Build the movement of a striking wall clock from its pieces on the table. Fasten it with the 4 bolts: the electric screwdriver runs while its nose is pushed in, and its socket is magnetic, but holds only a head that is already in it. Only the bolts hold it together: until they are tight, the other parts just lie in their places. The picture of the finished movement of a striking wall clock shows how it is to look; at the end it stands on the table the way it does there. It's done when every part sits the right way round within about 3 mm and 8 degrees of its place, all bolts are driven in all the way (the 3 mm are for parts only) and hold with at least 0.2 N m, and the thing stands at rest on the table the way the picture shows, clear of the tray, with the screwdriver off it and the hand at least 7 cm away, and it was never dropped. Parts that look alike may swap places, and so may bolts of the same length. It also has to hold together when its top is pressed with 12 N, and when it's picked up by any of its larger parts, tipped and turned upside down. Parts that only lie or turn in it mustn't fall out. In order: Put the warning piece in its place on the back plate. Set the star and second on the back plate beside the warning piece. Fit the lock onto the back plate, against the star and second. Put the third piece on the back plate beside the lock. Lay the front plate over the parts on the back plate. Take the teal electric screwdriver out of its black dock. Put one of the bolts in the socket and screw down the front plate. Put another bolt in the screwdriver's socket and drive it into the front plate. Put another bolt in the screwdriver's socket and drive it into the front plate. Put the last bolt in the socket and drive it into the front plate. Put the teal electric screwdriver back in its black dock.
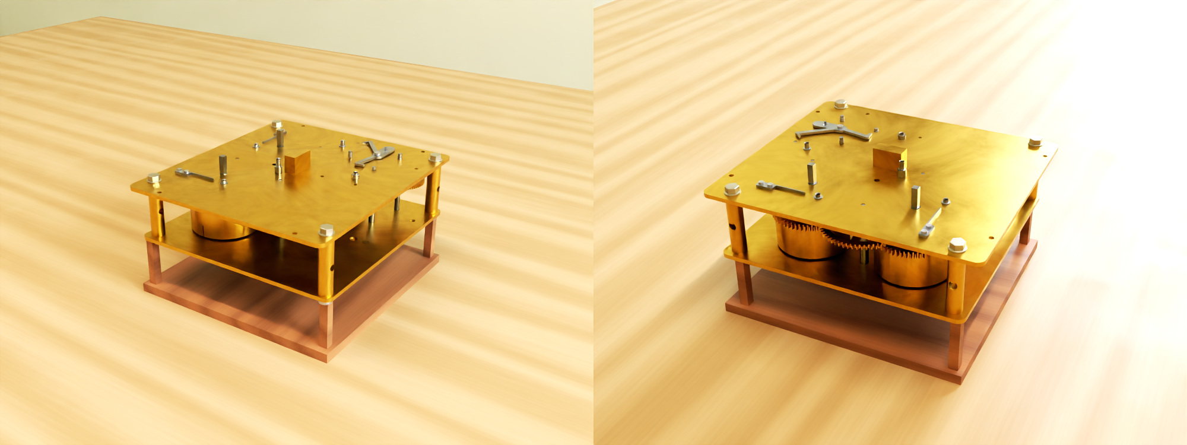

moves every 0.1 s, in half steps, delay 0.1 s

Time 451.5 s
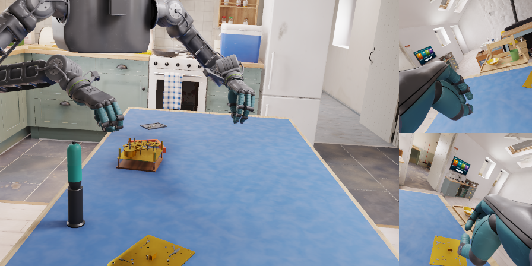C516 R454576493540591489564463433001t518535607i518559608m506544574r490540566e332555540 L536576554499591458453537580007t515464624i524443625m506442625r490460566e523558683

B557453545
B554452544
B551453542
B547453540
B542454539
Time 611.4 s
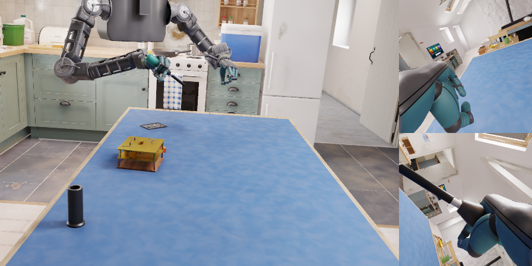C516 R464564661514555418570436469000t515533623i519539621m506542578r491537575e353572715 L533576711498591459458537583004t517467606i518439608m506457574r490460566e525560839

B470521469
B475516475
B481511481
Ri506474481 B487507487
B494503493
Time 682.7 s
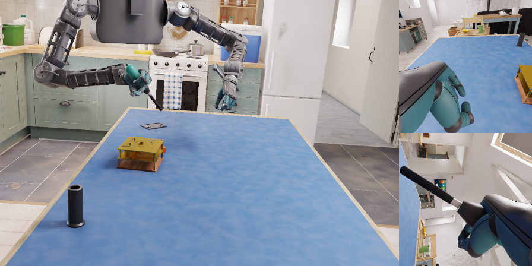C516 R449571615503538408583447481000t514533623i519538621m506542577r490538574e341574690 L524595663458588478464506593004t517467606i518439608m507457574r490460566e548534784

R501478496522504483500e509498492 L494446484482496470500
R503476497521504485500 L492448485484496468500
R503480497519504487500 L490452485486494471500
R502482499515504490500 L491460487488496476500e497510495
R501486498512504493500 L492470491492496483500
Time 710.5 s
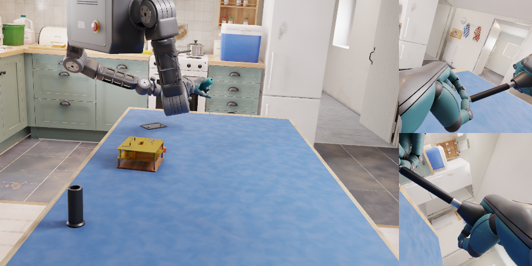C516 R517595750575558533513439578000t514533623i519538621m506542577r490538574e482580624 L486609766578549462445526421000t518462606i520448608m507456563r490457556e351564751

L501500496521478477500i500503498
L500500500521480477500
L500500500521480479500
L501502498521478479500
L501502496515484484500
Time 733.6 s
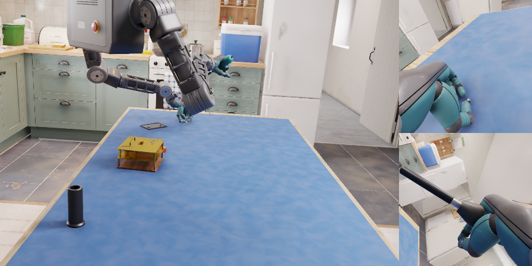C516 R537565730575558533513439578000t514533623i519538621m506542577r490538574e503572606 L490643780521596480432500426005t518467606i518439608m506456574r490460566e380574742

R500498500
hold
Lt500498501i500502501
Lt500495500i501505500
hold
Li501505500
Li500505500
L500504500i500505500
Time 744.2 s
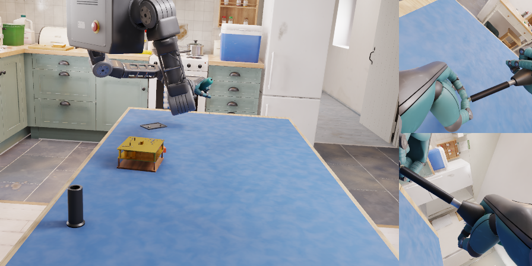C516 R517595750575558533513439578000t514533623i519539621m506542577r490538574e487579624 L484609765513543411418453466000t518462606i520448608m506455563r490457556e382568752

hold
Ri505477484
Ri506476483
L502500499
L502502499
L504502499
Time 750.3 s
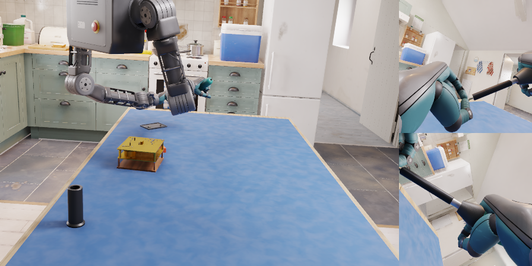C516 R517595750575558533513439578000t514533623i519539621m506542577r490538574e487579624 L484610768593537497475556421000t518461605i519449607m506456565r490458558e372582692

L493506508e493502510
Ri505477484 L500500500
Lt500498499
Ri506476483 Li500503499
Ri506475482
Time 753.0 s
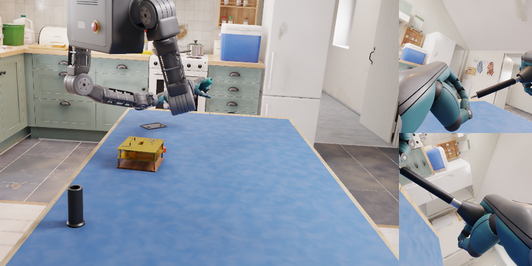C516 R517595750575558533513439578000t514533623i519538621m506542577r490538574e487579624 L483611768593537497475556421000t518461606i519450608m506456566r490458559e371582693

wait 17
B501500498
B501500496
B501501495
L500500500 B501502494
B502502493
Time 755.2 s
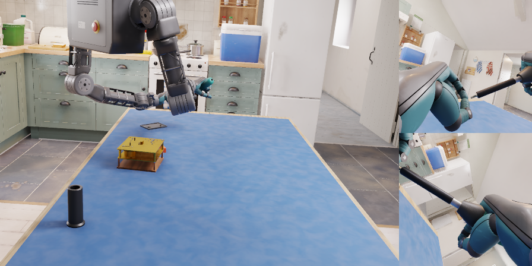C516 R518595750575558532514439578000t514533623i519538621m506542577r490538574e487579624 L485611768593537496475556421000t518461606i519450608m506456566r490458559e372582693

B502501491
B502502490
B502502489
B502503488
B502503487
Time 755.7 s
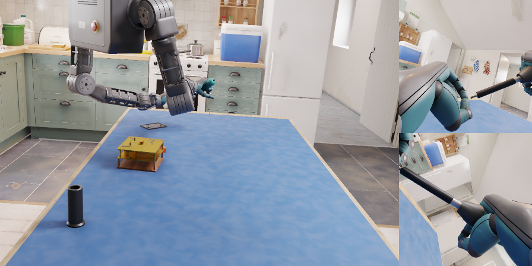C516 R521595748576558530516439578000t514533623i519538621m506542577r490538574e486579623 L488611767593537493472556422000t518461606i519450608m506456566r490458559e373582696

B503503486
B504503485
B503504484
B503504484
B504504483
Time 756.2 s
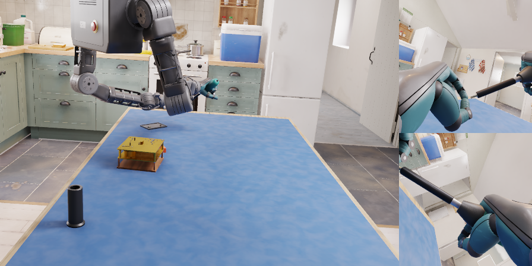C516 R526595744577558526520439577000t514533623i519538621m506542577r490538574e484579621 L495611765592537488468556423000t518461606i519450608m506456566r490458559e376582700

B504504482
B503505482
B503505482
B504505482
Ri505477484 B504505482
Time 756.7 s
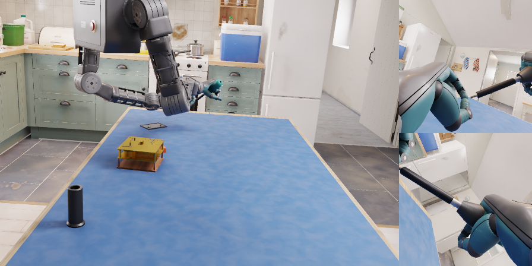C516 R531595740579558521525439575000t514533623i519538621m506542577r490538574e481579620 L501611763591537482463556426000t518461606i519450608m506456566r490458559e378582706

B504505482
B504505481
Ri506476482 B503505482
Ri506475482 B503505482
B503505483
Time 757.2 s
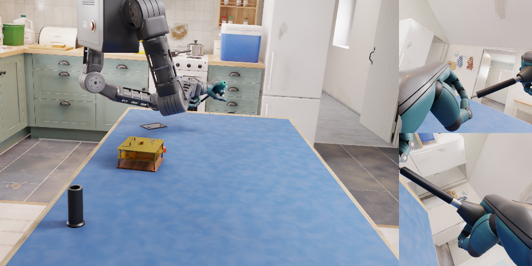C516 R536595735580558515530439573000t514533623i519539621m506542577r490538574e479579618 L508611760590537476458556428000t518461606i519450608m506456566r490458559e382582711

Ri505477484 B503505483
B503505484
Ri506476483 B503505485
Ri506475482 B503505486
B503505487
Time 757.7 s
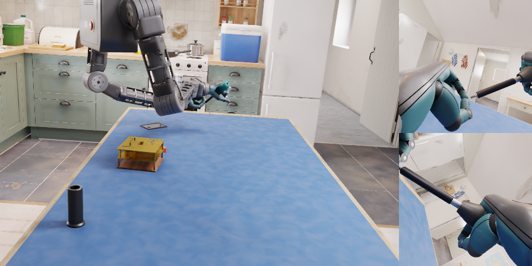C516 R541595730581558510535439571000t514533623i519539621m506542577r490538574e475579618 L514611757588537471454556431000t518461606i519450608m506456566r490458559e385582717

Ri506476482 B502504488
Ri506476483 B502503489
B502503490
Ri505477484 B501503491
Ri506476483 B501503493
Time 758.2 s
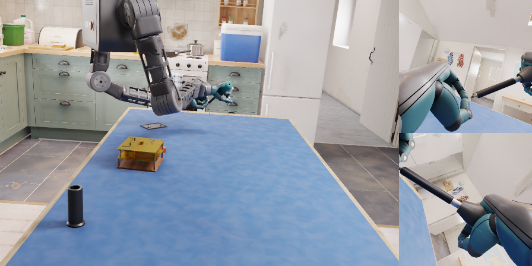C516 R543595727581558507538439570000t514533623i519539621m506542577r490538574e474579617 L518611755587537467451556433000t518461606i519450608m506456566r490458559e387582720

B501502494
B501502495
B501501496
hold
hold
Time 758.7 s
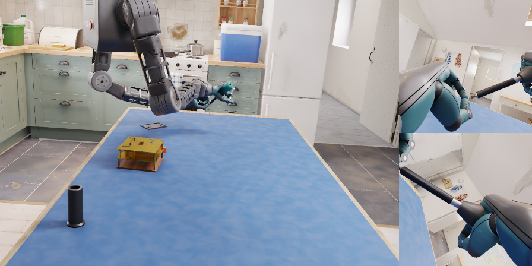C516 R544595725581558505539439569000t514533623i519539621m506542577r490538574e473579617 L519611754586537465450556434000t518461606i519450608m506456566r490458559e388582721

B500501499
B500501498
B500501497
R500498500 B501501496
B501502494
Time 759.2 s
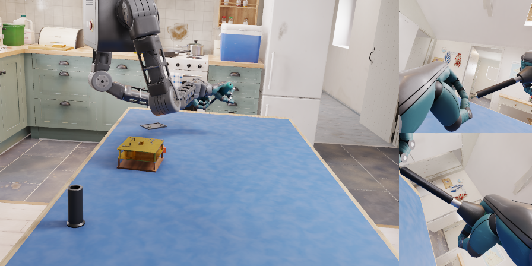C516 R545595725581558505540439569000t514533623i519539621m506542577r490538574e472579617 L520611753586537465449556435000t518461606i519450608m506456566r490458559e389582722

B501503493
B501503493
B502503492
B502503490
B501504489
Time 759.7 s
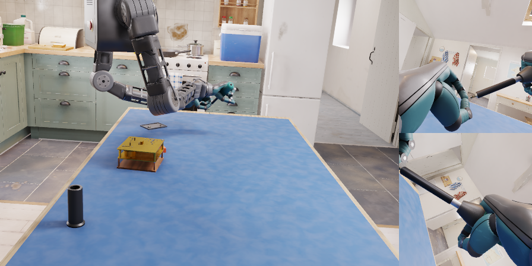C516 R546595723582558503541439568000t514533623i519539621m506542577r490538574e471579617 L522611752585537463448556436000t518461606i519450608m506456566r490458559e390582724

B501504488
B502505487
B502505486
B503506486
B503506486
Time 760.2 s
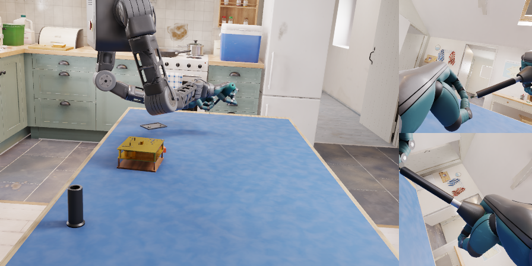C516 R548595719582558499545439565000t514533623i519538621m506542577r490538574e468579617 L526611750583537458444556438000t518461606i519450608m506456566r490458559e393582728

B502506485
B502506483
B502506483
B502507483
B502507482
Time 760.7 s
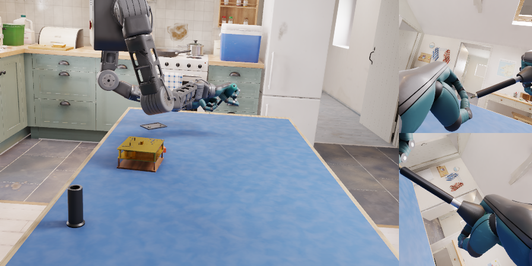C516 R551595715581558494548439563000t514533623i519538621m506542577r490538574e465579617 L530611747581537454441556441000t518461606i519450608m506456566r490458559e395582732

B502507482
B502508482
B502508482
B503508481
B502508481
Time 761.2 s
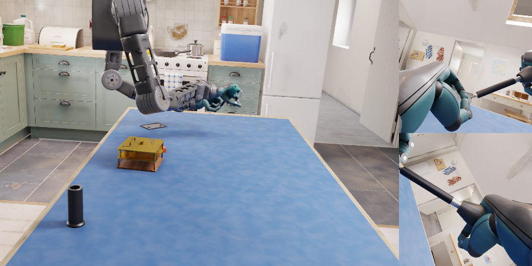C516 R553595710581558489552439560000t514533623i519538621m506542577r490538574e461579618 L534611743578537449438556445000t518461606i519450608m506456566r490458559e399582737

B501508481
B502507482
B502507482
B501508482
B501508483
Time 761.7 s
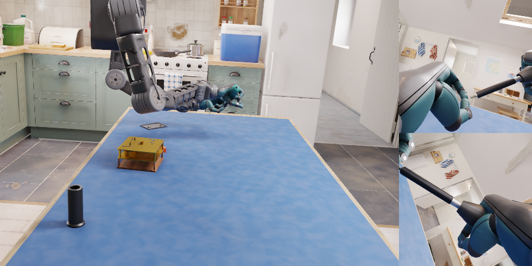C516 R555595704580558483556439556000t514533623i519538621m506542577r490538574e457579619 L538611739574537444434556450000t518461606i519450608m506456566r490458559e403582742

B502508483
B501507483
B501507484
B501507485
B501507486
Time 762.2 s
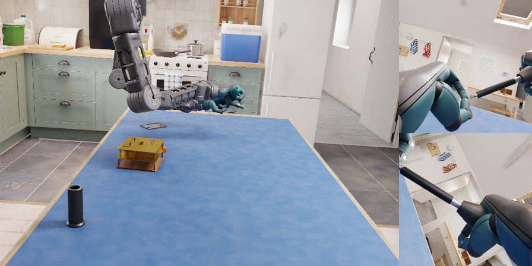C516 R555595700579558479559439552000t514533623i519538621m506542577r490538574e452579621 L541611735570537439431556454000t518461606i519450608m506456566r490458559e406582747

B500506486
B500505487
B501505488
B501505489
B500505490
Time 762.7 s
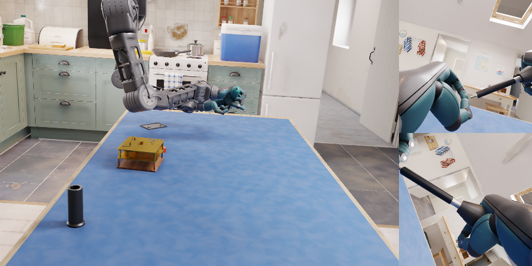C516 R555595696577558475562439550000t514533623i519538621m506542577r490538574e449579622 L543611731567537436429556458000t518461606i519450608m506456566r490458559e409582750

B500504491
B500504492
B500503493
B500503494
B500502495
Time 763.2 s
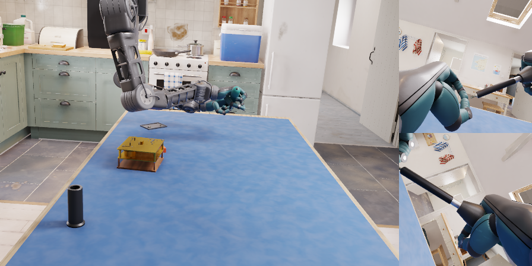C516 R556595693577558472563439547000t514533623i519538621m506542577r490538574e447579623 L544611730565537434427556460000t518461606i519450608m506456566r490458559e411582752

Ri505477484 B500501496
B500501498
hold
Ri506476482 B500502497
Ri506475482 B500504491
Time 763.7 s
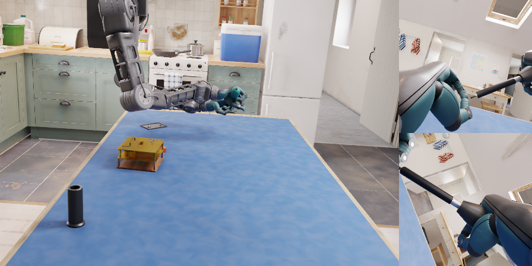C516 R556595693576558471564439547000t514533623i519539621m506542577r490538574e446579624 L544611729564537433427556461000t518461606i519450608m506456566r490458559e412582753

B500504489
Ri505477484
B500501498
hold
Ri506475482 B500501498
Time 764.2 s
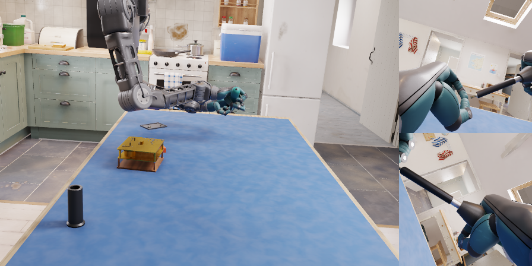C516 R555595691576558469565439545000t514533623i519539621m506542577r490538574e444579624 L545611727563537431426556462000t518461606i519450608m506456566r490458559e413582754

B500502496
B500503495
Ri506476483 B500503494
B500503493
B500503492
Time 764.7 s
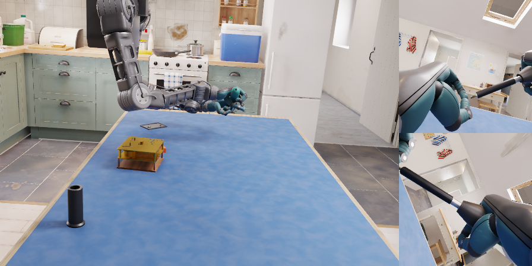C516 R555595690575558468566439544000t514533623i519539621m506542577r490538574e443579625 L546611726562537431426556463000t518461606i519450608m506456566r490458559e414582756

B500504491
B500505490
B500505489
B500505488
B500506488
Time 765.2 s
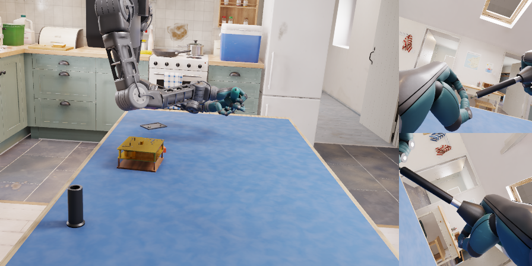C516 R555595687574558466567439542000t514533623i519539621m506542577r490538574e441579626 L547611724559537429424556466000t518461606i519450608m506456566r490458559e416582758

B499506487
B499506486
B500507485
B500507485
B499507484
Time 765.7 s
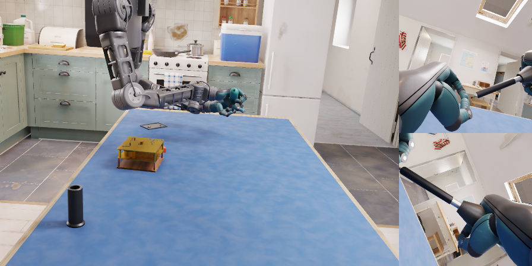C516 R554595683572558462569439539000t514533623i519539621m506542577r490538574e437579628 L548611720556537426423556470000t518461606i519450608m506456566r490458559e419582761

B499508483
B499508483
B499508483
B499508483
B498508482
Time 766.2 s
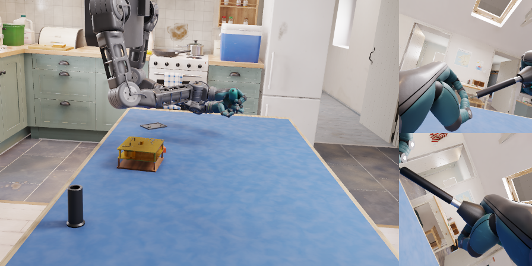C516 R553595679570558458571439534000t514533623i519538621m506542577r490538574e432579631 L548611716551537422421556475000t518461606i519450608m506456566r490458559e422582764

B498508481
B499508481
B499508482
B498508482
B497509481
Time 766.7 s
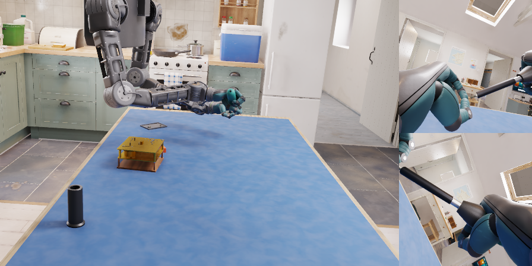C516 R551595674567558453573439530000t514533623i519538621m506542577r490538574e427579634 L549611711546537419420556480000t518461606i519450608m506456566r490458559e426582768

B498509481
B498508482
B498508482
B498508482
B497507482
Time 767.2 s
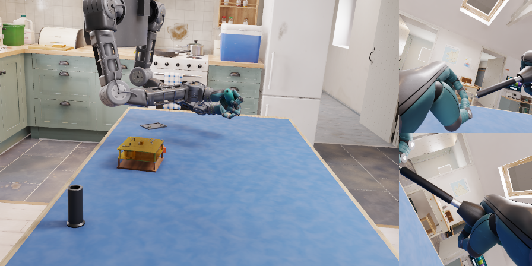C516 R547595668563558448576439524000t514533623i519538621m506542577r490538574e421579638 L548611706540537416418556486000t518461606i519450608m506456566r490458559e430582772

B497507483
B498507483
B498507484
B498507484
B497506485
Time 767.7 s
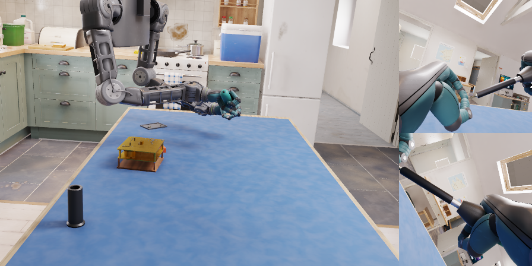C516 R544595665560558445577439520000t514533623i519538621m506542577r490538574e417579641 L548611702535537414418556491000t518461606i519450608m506456566r490458559e433582774

B497506485
B498506486
B498506487
B498505488
B498504489
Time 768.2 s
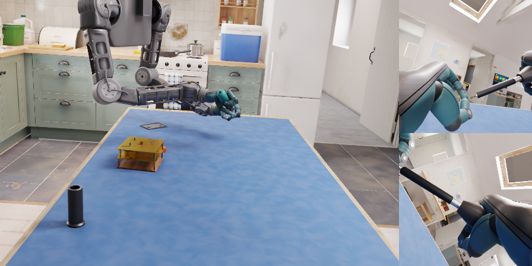C516 R541595661557558442578439516000t514533623i519538621m506542577r490538574e413579645 L547611699530537412417556495000t518461606i519450608m506456566r490458559e436582777

B498504490
B498504490
B498503491
B499503492
B499503494
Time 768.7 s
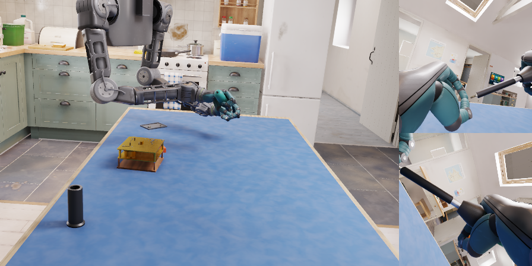C516 R539595659555558440578439513000t514533623i519538621m506542577r490538574e409579647 L545611696527537411417556498000t518461606i519450608m506456566r490458559e438582778

B499502495
B499502496
B499501496
hold
B500501498
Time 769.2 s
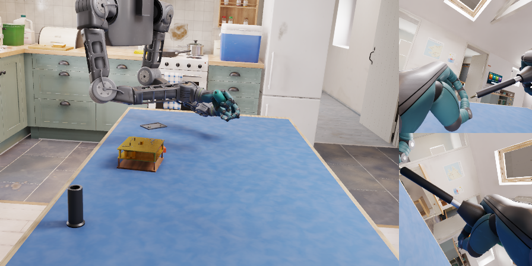C516 R537595658554558439578439511000t514533623i519538621m506542577r490538574e408579648 L545611695525537411417556500000t518461606i519450608m506456566r490458559e439582779

hold
hold
Ri505477484 B500500498
B499501496
B499502494
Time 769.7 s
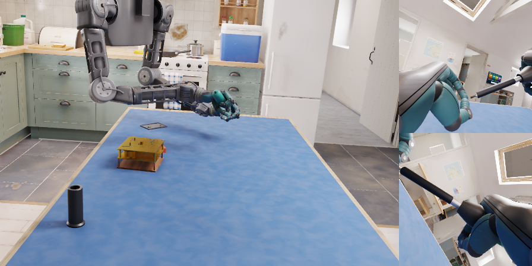C516 R537595657553558438578439511000t514533623i519538621m506542577r490538574e408579649 L544611694525537410417556500000t518461606i519450608m506456566r490458559e439582779

Ri506476482 B499503493
B498503492
B498504491
Ri505477484 B498504490
B497504489
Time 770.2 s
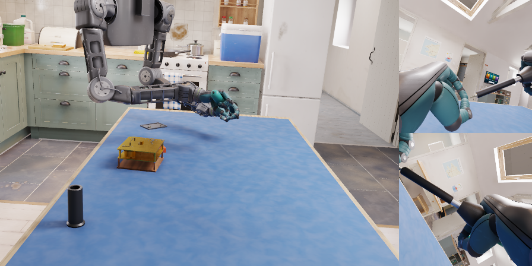C516 R535595655552558437579439508000t514533623i519538620m506542577r490538574e405579651 L543611692522537410417556503000t518461606i519450608m506456566r490458559e441582780

B497505487
Ri506476482 B498505486
B497505485
B497505485
Ri505477484 B497506484
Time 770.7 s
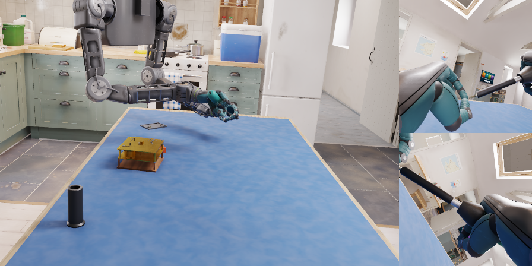C516 R532595653549558435579439505000t514533623i519538621m506542577r490538574e402579654 L542611689518537409417556506000t518461606i519450608m506456566r490458559e443582781

B496506484
B495506483
Ri506476482 B496506482
B496506482
B496506482
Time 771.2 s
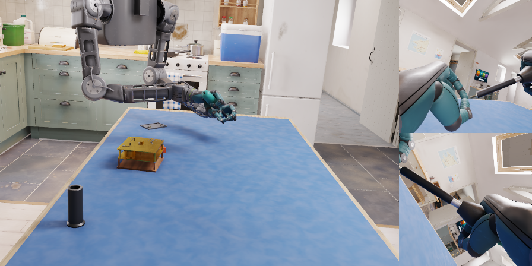C516 R526595650545558432579439500000t514533623i519539621m506542577r490538574e397579658 L539611685512537408418556511000t518461606i519450608m506456566r490458559e446582783

Ri505477484 B496506482
B496506481
B496506481
Ri506476482 B495505482
B495505483
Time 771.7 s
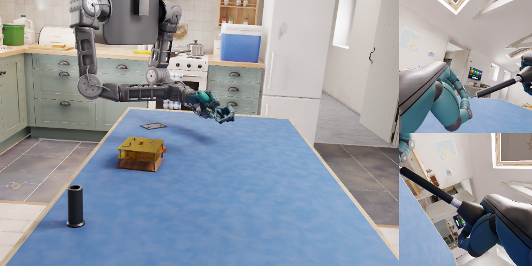C516 R520595646540558429579439495000t514533623i519539621m506542577r490538574e392579663 L535611680506537407419556517000t518461606i519450608m506456566r490458559e449582785

B496505483
Ri505477484 B496505483
B496505484
B496504484
Ri506476482 B496504485
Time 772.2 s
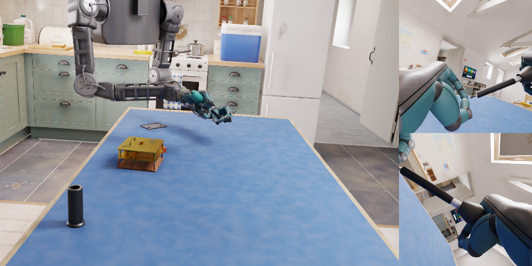C516 R514595643535558427579439490000t514533623i519539621m506542577r490538574e387579668 L531611677500537407420556522000t518461606i519450608m506456566r490458559e452582786

B497504486
B497503488
Ri505477484 B497503489
B497503489
B498502490
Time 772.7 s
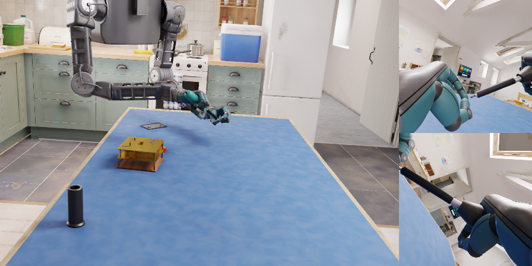C516 R509595640532558425578439486000t514533623i519538621m506542577r490538574e383579672 L528611673496537407421556526000t518461606i519450608m506456566r490458559e454582787

Ri506476482 B498502492
B498502494
B498501495
Ri505477484 B499501496
B500501497
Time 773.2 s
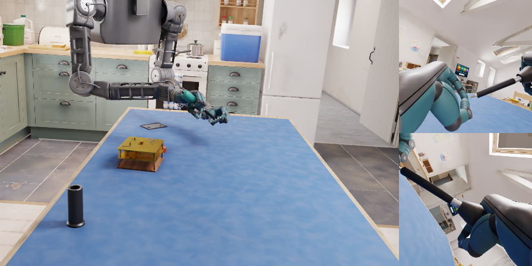C516 R506595640530558424577439484000t514533623i519538620m506542577r490538574e381579675 L526611672493537407422556528000t518461606i519450608m506456566r490458559e455582787

hold
Ri506476482 B500500499
B499500498
B499501495
Ri505477484 B498502493
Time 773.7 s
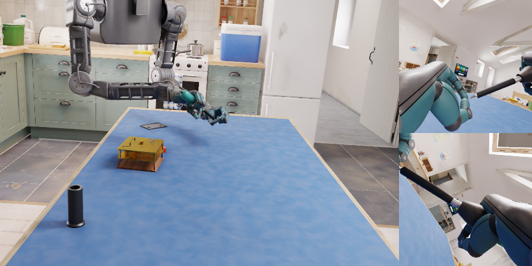C516 R505595639529558424577439483000t514533623i519538621m506542577r490538574e381579675 L525611671492537407422556529000t518461606i519450608m506456566r490458559e455582787

B497502491
B497503489
Ri506476482 B497503487
B497503486
B496503485
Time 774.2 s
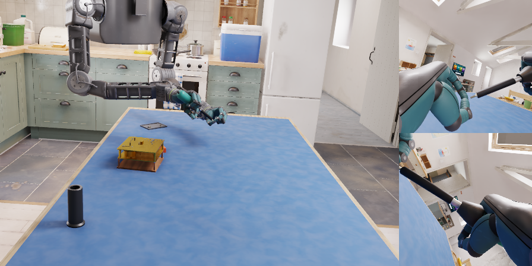C516 R502595638526558423577439480000t514533623i519539621m506542577r490538574e378579678 L523611669489537408423556531000t518461606i519450608m506456566r490458559e456582787

Ri505477484 B496503484
B496504483
B496504482
Ri506476482 B495503482
B495503482
